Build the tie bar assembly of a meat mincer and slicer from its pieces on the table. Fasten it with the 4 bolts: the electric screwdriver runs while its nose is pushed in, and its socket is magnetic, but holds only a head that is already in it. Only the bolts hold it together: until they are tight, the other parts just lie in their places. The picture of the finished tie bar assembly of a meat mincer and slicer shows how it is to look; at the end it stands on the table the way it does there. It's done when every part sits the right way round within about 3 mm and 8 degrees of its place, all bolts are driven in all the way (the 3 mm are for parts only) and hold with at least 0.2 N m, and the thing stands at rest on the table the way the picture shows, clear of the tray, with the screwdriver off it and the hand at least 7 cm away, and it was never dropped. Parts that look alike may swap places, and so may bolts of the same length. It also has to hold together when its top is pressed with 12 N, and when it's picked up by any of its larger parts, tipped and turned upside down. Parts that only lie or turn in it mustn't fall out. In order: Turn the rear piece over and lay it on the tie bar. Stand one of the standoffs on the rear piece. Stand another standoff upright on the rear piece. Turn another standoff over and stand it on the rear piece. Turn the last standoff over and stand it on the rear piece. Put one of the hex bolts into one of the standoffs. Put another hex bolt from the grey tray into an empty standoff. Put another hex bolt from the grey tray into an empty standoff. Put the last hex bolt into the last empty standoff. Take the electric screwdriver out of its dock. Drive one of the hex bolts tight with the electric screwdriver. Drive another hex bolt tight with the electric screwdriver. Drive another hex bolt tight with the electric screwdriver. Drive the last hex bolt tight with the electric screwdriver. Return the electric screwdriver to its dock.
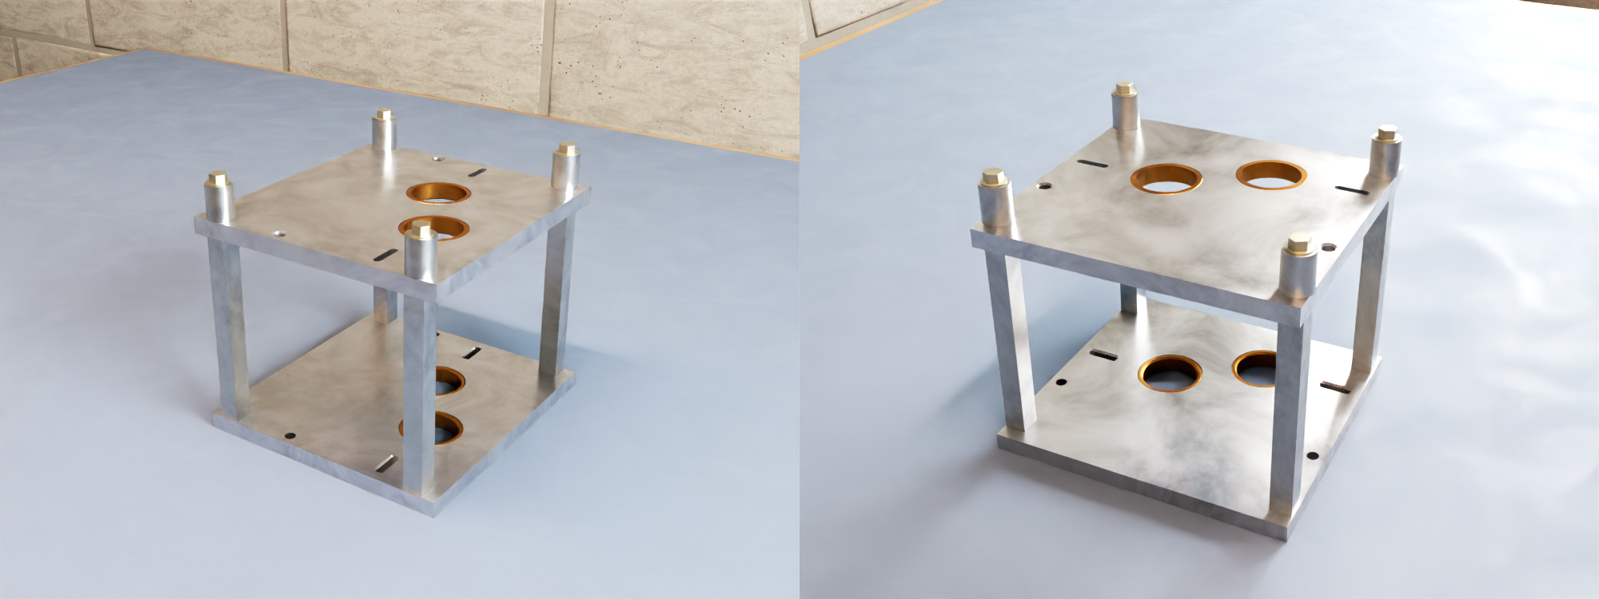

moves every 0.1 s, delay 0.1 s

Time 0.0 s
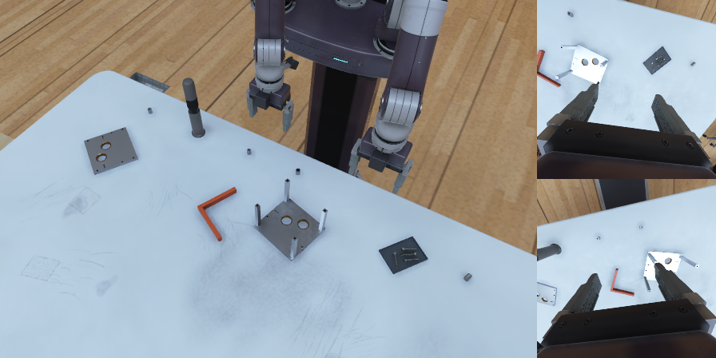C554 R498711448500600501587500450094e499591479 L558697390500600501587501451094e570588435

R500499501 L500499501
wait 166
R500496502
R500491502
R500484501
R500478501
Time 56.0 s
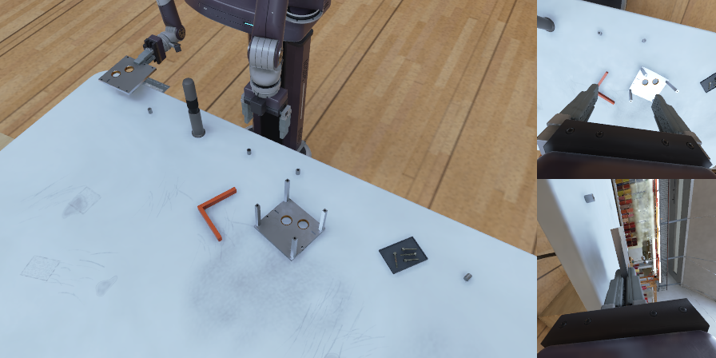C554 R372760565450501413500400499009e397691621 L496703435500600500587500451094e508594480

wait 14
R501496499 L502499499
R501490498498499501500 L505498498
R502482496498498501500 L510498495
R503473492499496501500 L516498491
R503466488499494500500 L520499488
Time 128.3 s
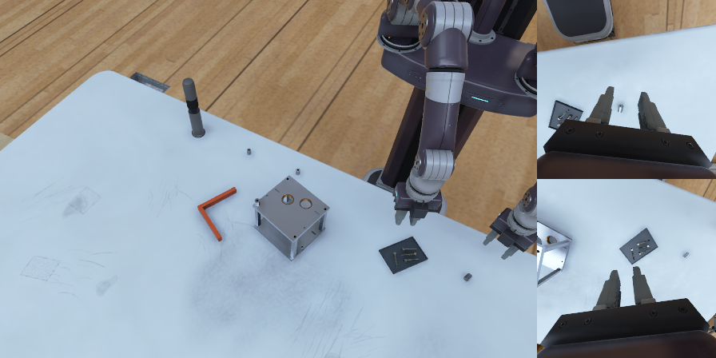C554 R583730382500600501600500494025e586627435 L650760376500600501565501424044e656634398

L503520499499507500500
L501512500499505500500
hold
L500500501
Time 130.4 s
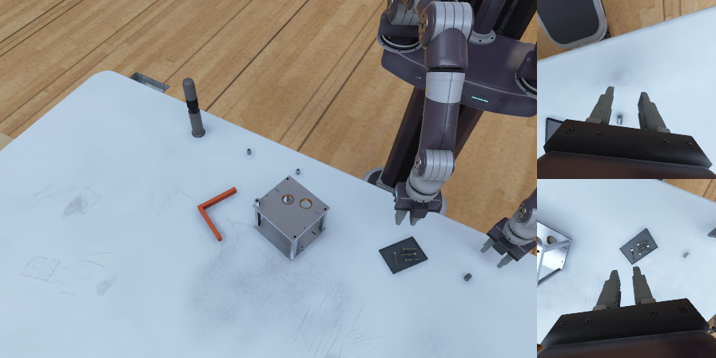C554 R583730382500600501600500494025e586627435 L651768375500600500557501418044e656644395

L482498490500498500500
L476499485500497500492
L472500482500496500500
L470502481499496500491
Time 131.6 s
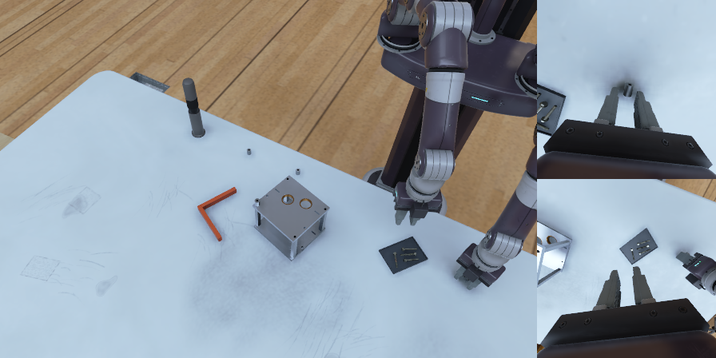C554 R583730382500600501600500494025e586627435 L632776361500600500566500425030e645657392

hold
L500499502500500500492
hold
L500499501500500500492
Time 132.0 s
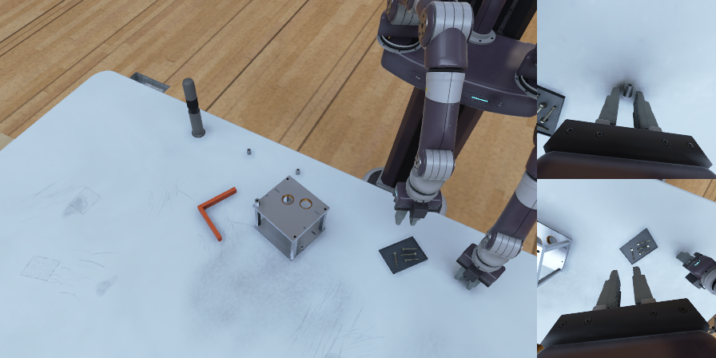C554 R583730382500600501600500494025e586627435 L632776361500600500566500425021e645657392

hold
L500499501500500500494
hold
L500498501500500500494
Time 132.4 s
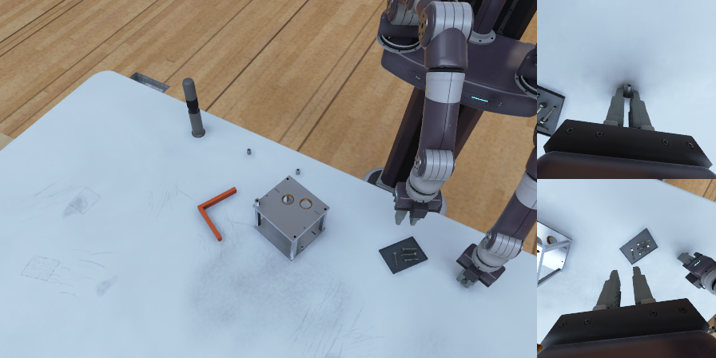C554 R583730382500600501600500494025e586627435 L632776361500600501566501425014e645657392

hold
L500499501
hold
hold
hold
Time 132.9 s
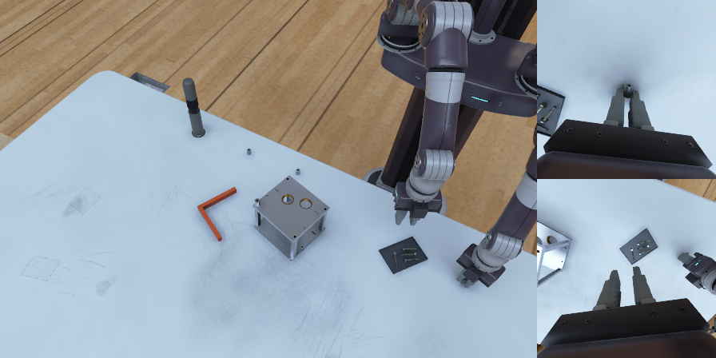C554 R583730382500600501600500494025e586627435 L632776361500600501566501425014e645657392

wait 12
R500497502500500499500 L500497501
R500492503501500497500 L500494501
R500486507502501493500 L499489502500498500500
R500479511502503488500 L498483504501496500500
R500475516502504482500 L495478507504491501500
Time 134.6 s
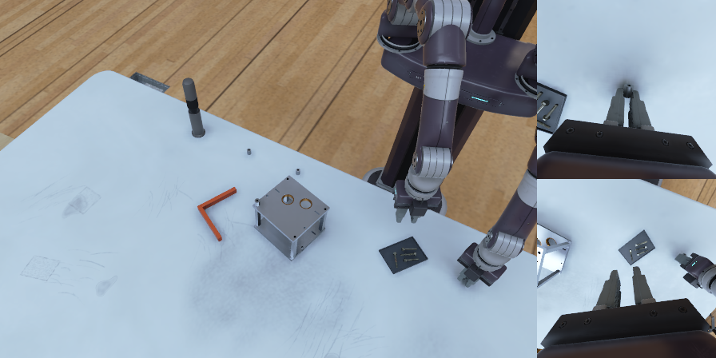C554 R583727383505600502600495494025e584625436 L632774362500600501567501426014e645655393

R500473522501506477500 L492475510507484503500
R498476526499508476500 L487473514509477504500
R496480528496510477500 L482471519512471505500
R495486528493512480500 L478471523514469505500
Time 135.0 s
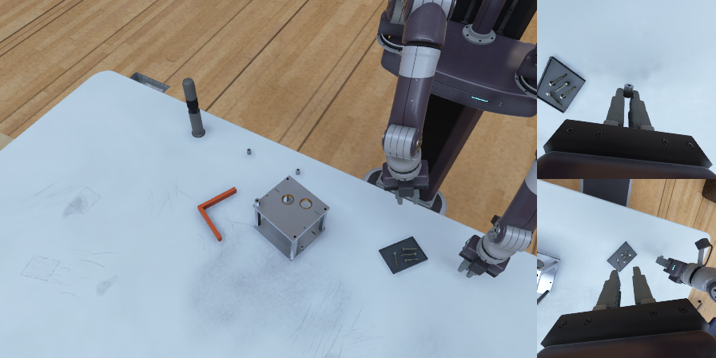C554 R582715392539592500591462483025e572616445 L627763366494599510585511448014e645644394

R495492526490513483500 L475469526515469506500
R496499523488514486500 L472468529515470506500
R498506518487514489500 L470467531515472506500
R500511512487513492500 L468467531515473506500
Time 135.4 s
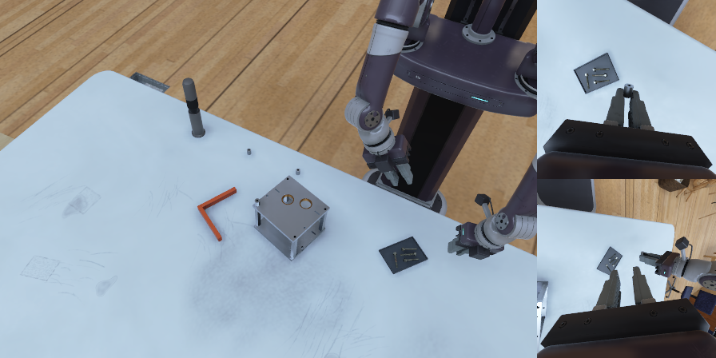C554 R581713401556581480577441476025e566612453 L618751375481596522597522488014e644637396

R502513507488510495500 L466468529515473506500
R503512503491507498500 L467470529516473507500
R504510500494505500500 L468473529517472507500
R504507500 L470477526517470507500
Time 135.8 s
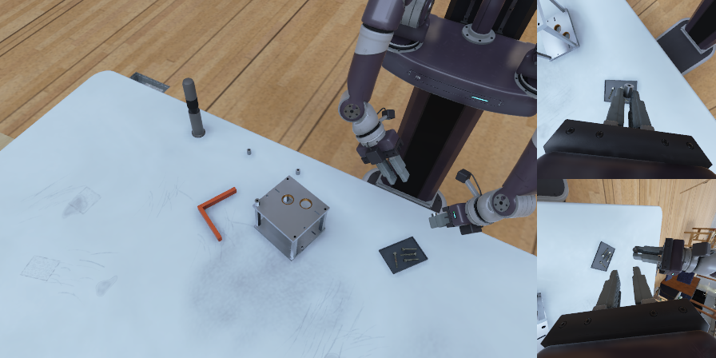C554 R581719404557570457567430475025e563617457 L602737389460586531588528538014e642626403

R502503501 L473481522517469507500
R500500501499500500500 L476486517516471507500
L481492512513476507500
L486496509509482505500
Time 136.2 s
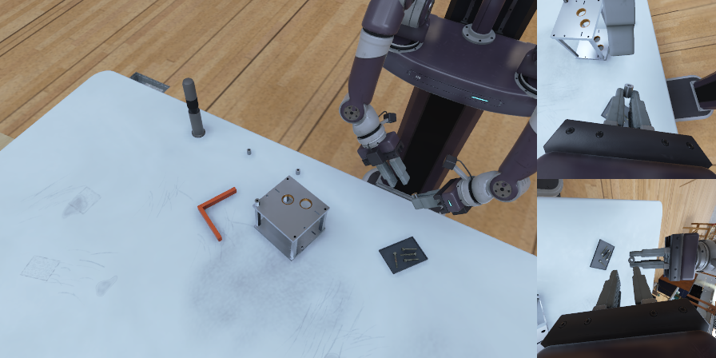C554 R582720404556569454567430476025e563618457 L591730397440575528561521576014e642625407

L491500506506488503500
L495501503504493502500
hold
hold
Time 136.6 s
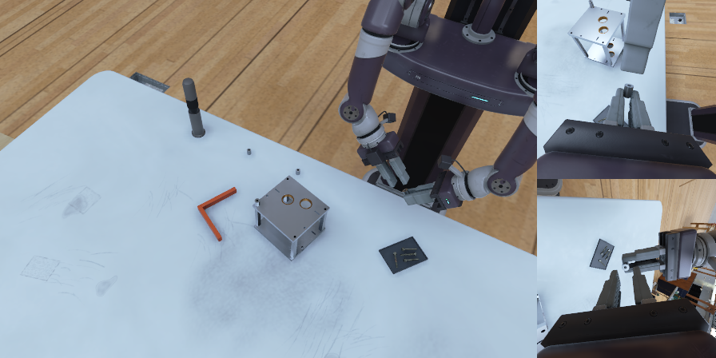C554 R582720404556569454567430476025e563618457 L587730399432570524548517586014e641626408

hold
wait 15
R502500501
R503502500
R503503498
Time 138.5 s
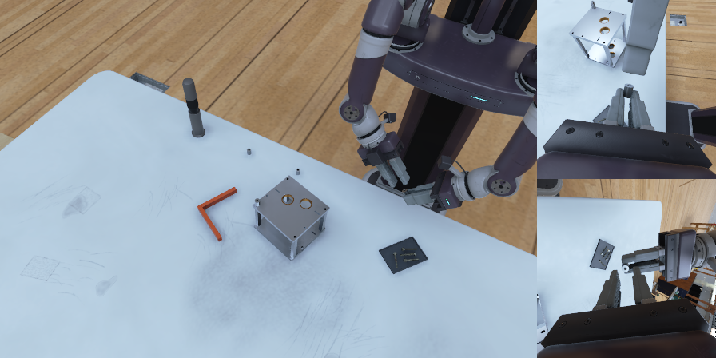C554 R582721404556569454567430476025e563618457 L587730399432570524548517586014e641626408

R503505497501500500500
R505507497
R507507497
R507507497500499500500
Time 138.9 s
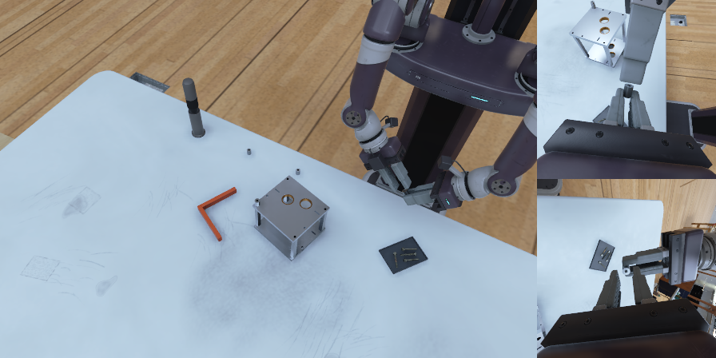C554 R584724402556569455567430476025e564621454 L587730399432570524548517586014e641626408

R505506497
R504504498
R503502500
R502501501
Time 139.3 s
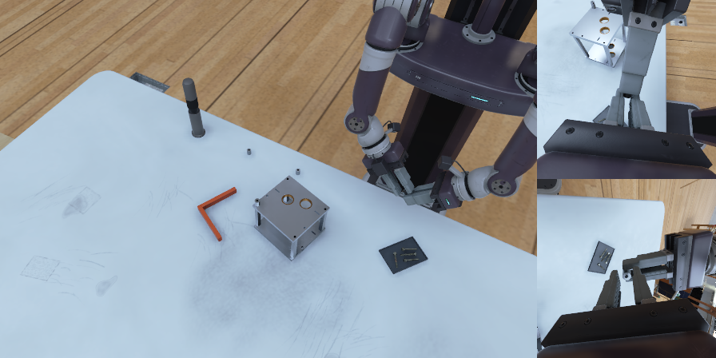C554 R586726401557569456567430476025e565623453 L587730399432570524548517586014e641626408

R501500501
hold
R501499500500500500476
hold
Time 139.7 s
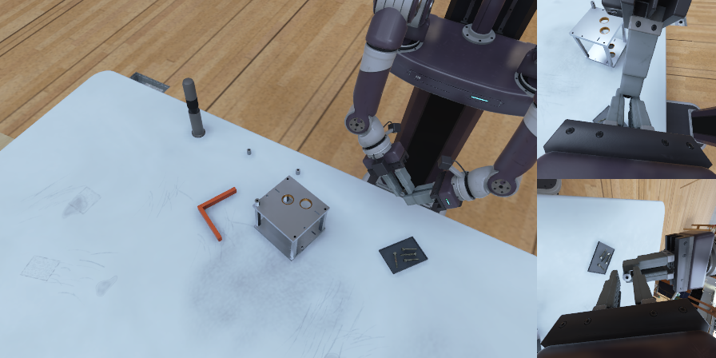C554 R586726401557569456567430476014e565623453 L587730399432570524548517586014e641626408

R500499501
hold
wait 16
L500499501500500500515
L500499501500500500513
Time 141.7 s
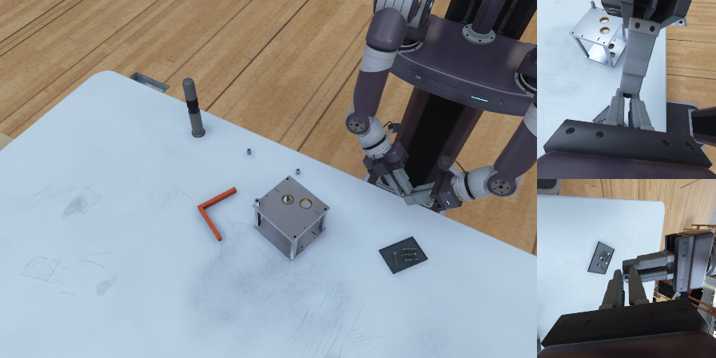C554 R586726401557569456567430476014e565623453 L587730399432570524548517586016e641626408

hold
L501499501
hold
R500498501
R499497502
R493496505502500501500
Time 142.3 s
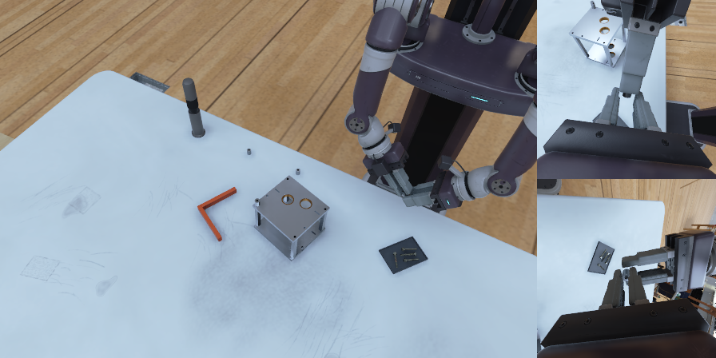C554 R586726401557570456567430476014e565622453 L587730399432570524548517586027e641626408

R486494508505500501500
R476494512508501502500 L503498500
R466496515511502503500 L506497498
R458500516512503504500 L511495496499502499500
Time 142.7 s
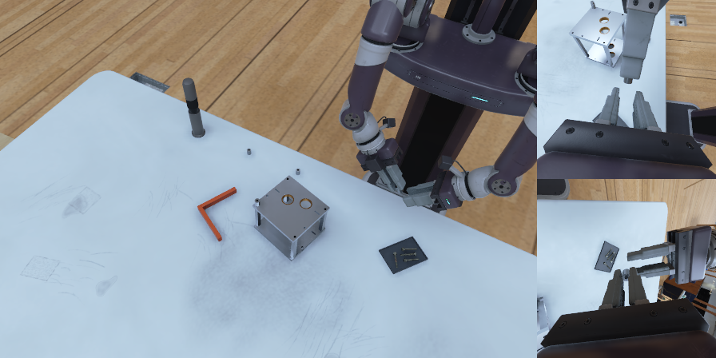C554 R580724404555573460568433471014e562620455 L588730399432570524548517586027e641626408

R453504515513504505500 L515495496497505498500
R450506516513505506500 L521494496495511496500
R450507516512506507500 L526494495492517493500
R451507516511507508500 L531497495489522491500
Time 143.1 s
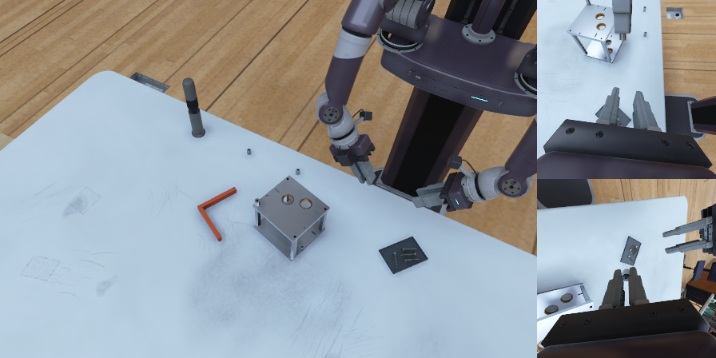C554 R560725410549583471570444456014e553618457 L594728397436573526555519581027e645623407

R450508516510507508500 L536499494486527489500
R450508515510507509500 L541500492484530488500
R450508515510507510500 L546500489483531487500
R451510516511506513500 L548500489482532488500
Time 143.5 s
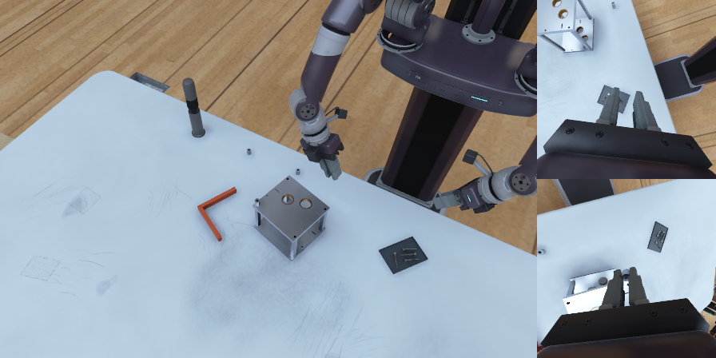C554 R539729416537591480570459442014e545621459 L609727394459586530583522551027e648617407

R452512516511505516500 L547500489482532489500
R458513513510504517500 L542501490482532490500
R465514511509503517500 L536501491482532490500
R475512507508502514500 L527500493485530492500
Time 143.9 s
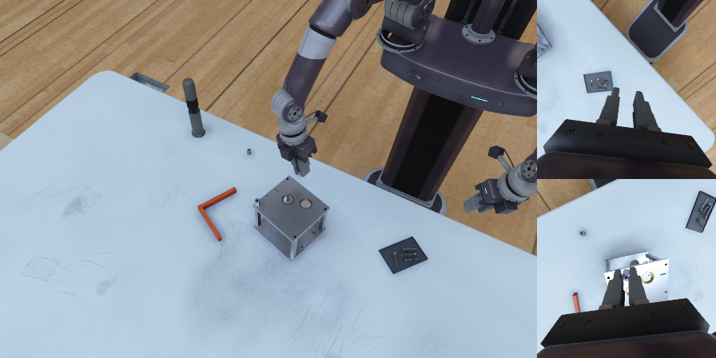C554 R517735423514599494571485431014e541625458 L630728389487598517599514497027e651610411

R485510504505501511500 L519499495487527493500
R493506502503500507500 L512499497490520495500
R498501501501500503500 L507499498493514497500
L503499500496508498500
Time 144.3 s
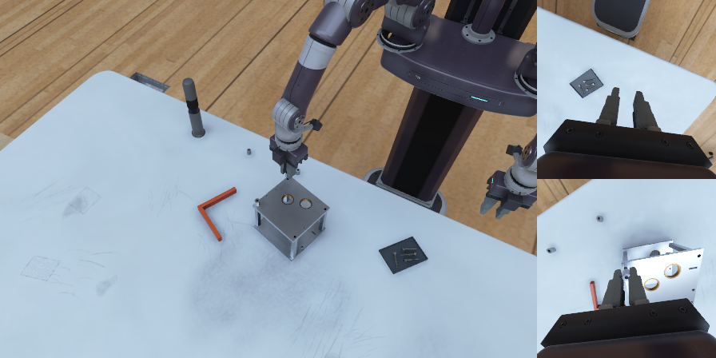C554 R511739425502600500571499430014e541627456 L637728387498600503593503464027e652608414

R501499501
hold
hold
hold
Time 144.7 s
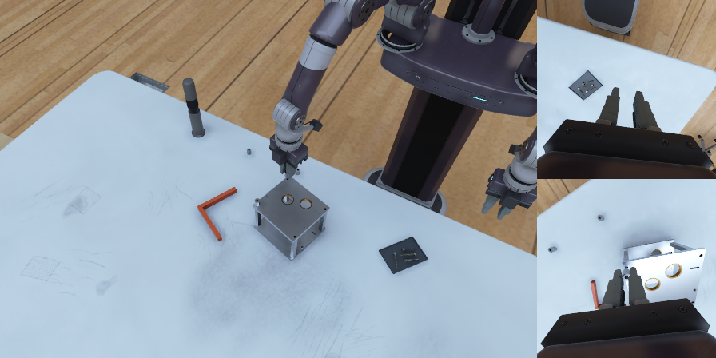C554 R511739425501600501571500430014e541627456 L637728387500600500591500458027e651608415

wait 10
R501501501
R501502501
R501503501
R501503501
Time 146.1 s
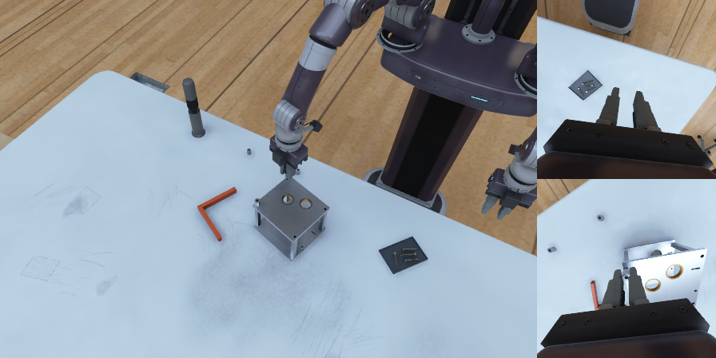C554 R511740425501600501571500430014e541628456 L637728387500600500591500458027e651608415

R502504501
R502503501
R501503500
R500502500
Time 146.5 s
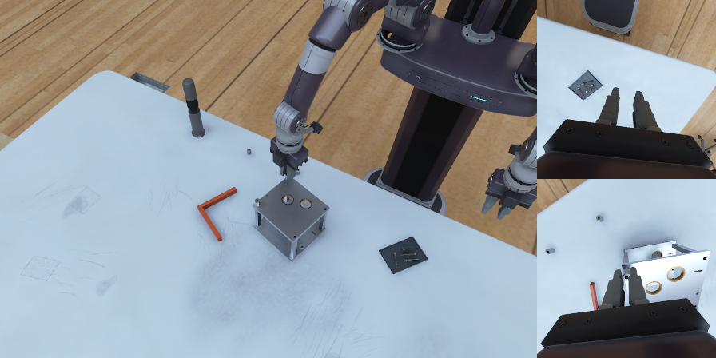C554 R511741425501600501571500430014e541629456 L637728387500600500591500458027e651608415

R500502501
R501502501
R501503501
R501499501
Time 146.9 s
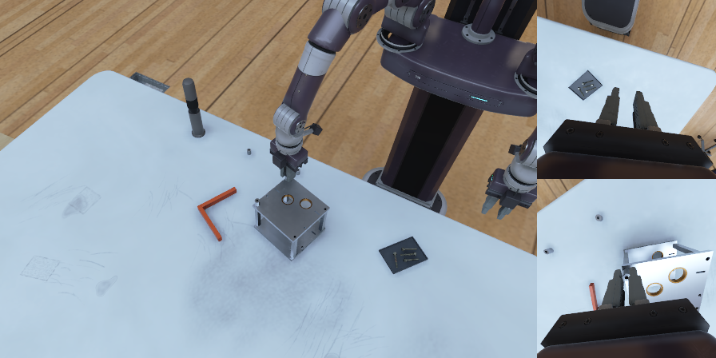C554 R511743425501600501571500430014e540630455 L637728387500600500591500458027e651608415

hold
hold
hold
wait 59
R501499500500500500514
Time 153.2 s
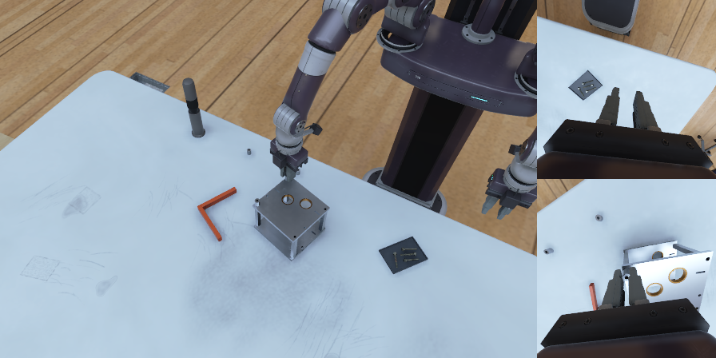C554 R511743425501600501571500430014e540630455 L637728387500600500591500458027e651608415

R501499500500500500511
R500499501
hold
R501498501
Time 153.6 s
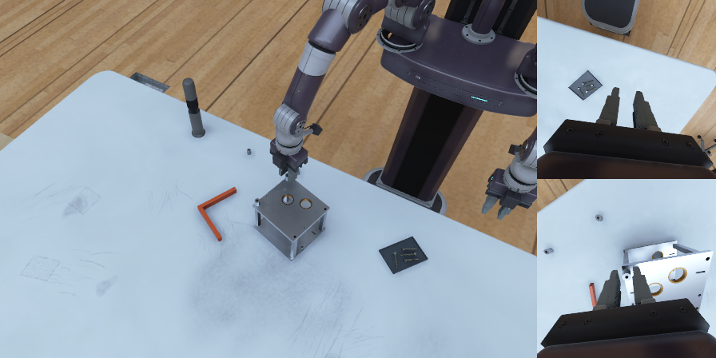C554 R511743425501600501571500430025e540630455 L637728387500600500591500458027e651608415

R501495500
R501491501
R501484503
R502478506500501500500
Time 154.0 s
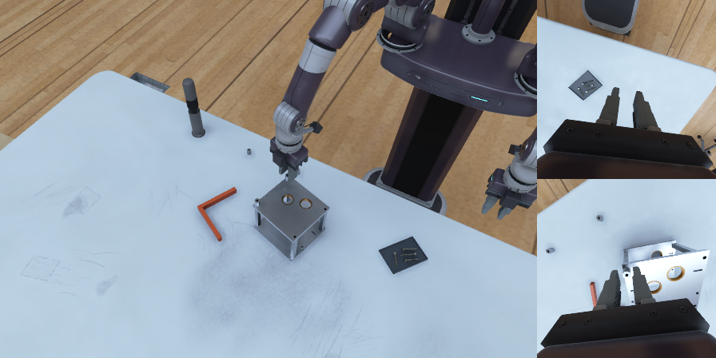C554 R511739425501600501571500430025e541627456 L637728387500600500591500458027e651608415

R505474512500502500500
R509475519500502500505
R511483526500503500500
R511495532500505500500
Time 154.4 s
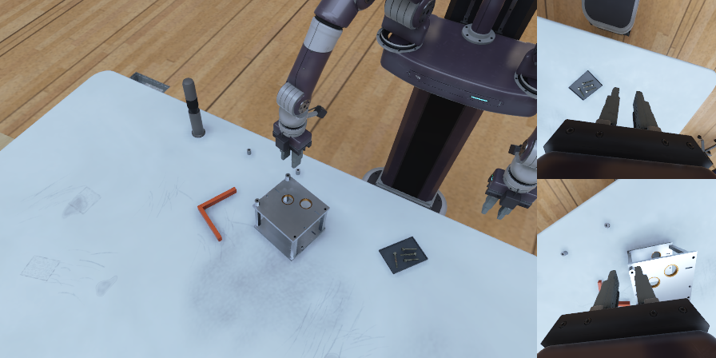C554 R514730433501600500569499427030e544617462 L637728387500600500591500458027e651608415

R510510535501505500500
R510523534501505499500
R510533529500505500500
R510539525500504500500
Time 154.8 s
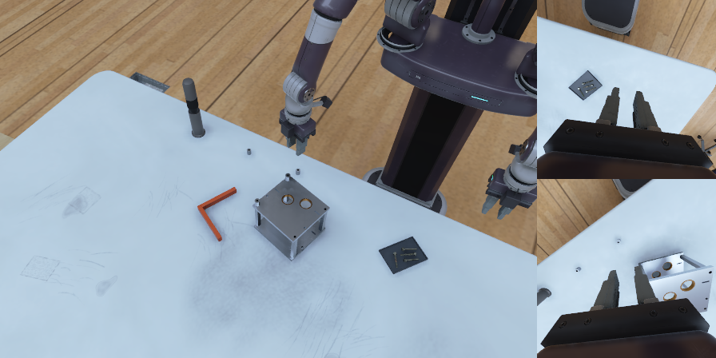C554 R517736445501600500563499423030e543617466 L637728387500600500591500458027e651608415

R508542519500503500500
R506543514
R504539509500501501500
R503532505500501501500
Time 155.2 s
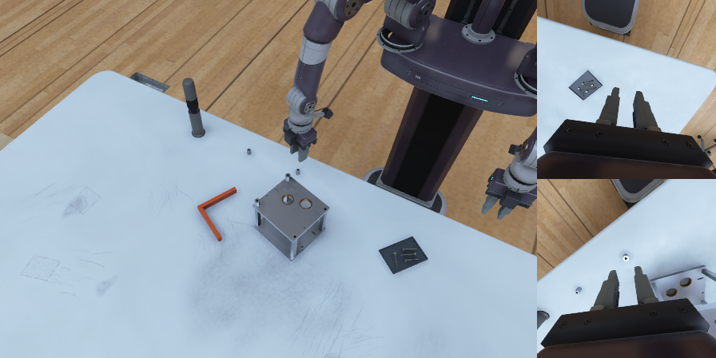C554 R520755452502600500560499420030e537629465 L637728387500600500591500458027e651608415

R502522503
R502513503
R501506502
hold
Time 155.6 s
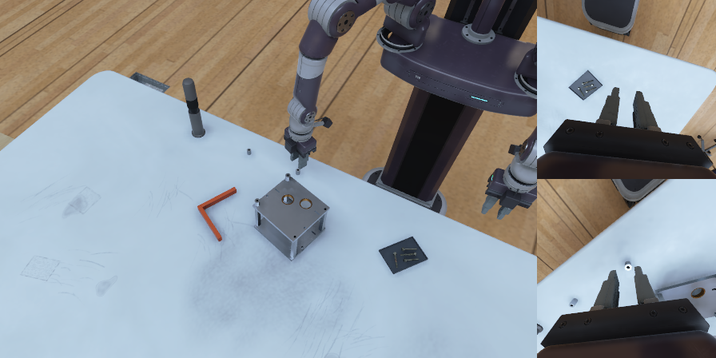C554 R521764454501600500560500420030e534639464 L637728387500600500591500458027e651608415

hold
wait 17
R501500500
R501502500
R501506499
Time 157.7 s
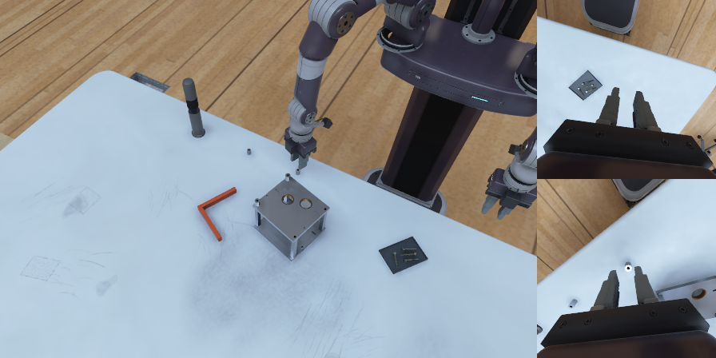C554 R521765454501600500560500420030e534640464 L637728387500600500591500458027e651608415

R501509499
R501511499
R501513499
R501512499
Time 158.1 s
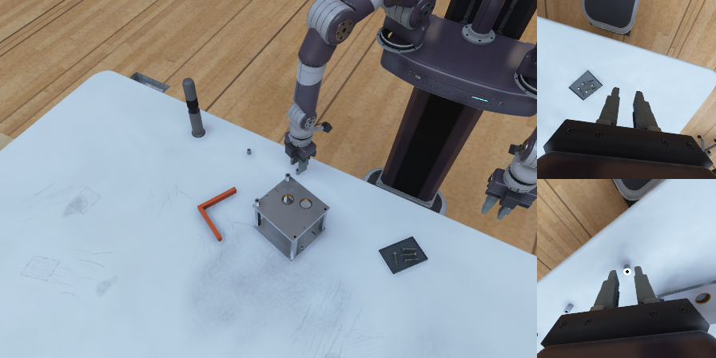C554 R521770453501600500560500420030e533645463 L637728387500600500591500458027e651608415

R501510499
R500508500
R501505501
R501502501
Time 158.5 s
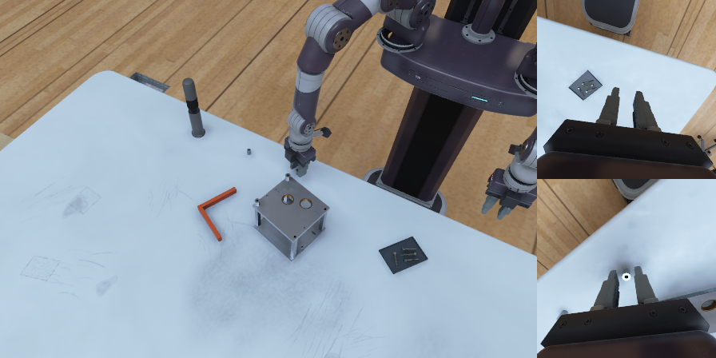C554 R521774453501600500560500420030e533648462 L637728387500600500591500458027e651608415

hold
hold
R500499500500500500492
hold
